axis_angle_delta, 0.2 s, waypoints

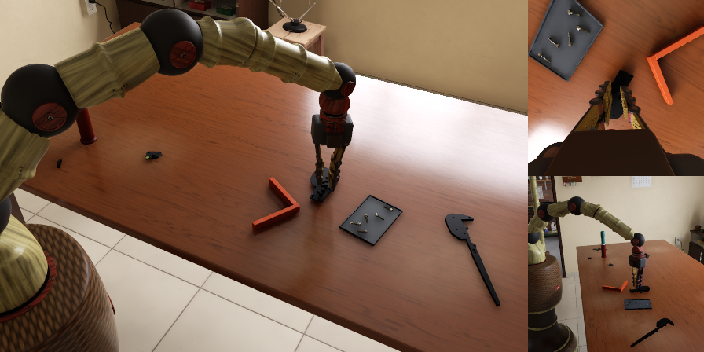R 791 -22 57, -1 0 -100, -87 49 1, 18. Base. Camera 123 -770 901, 41 64 -65, 84 -54 0

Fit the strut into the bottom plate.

position: 0.1 0.3 -1.1; rotation: 0.69 -0.72 -0.01 0.4; gripper: 1.2
base: 0.0 -0.1 0.0
